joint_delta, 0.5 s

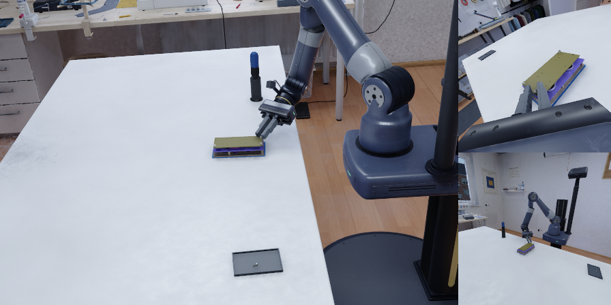R joints 51 54 107 71 72 -159, 414 -119 47, 57 72 -39, 78 -63 -2, 13. Torso joints 430. Base. Camera 447 1427 900, 4 -86 -51, -100 0 -8

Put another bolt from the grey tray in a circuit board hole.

R504492501494503507500 B500500500
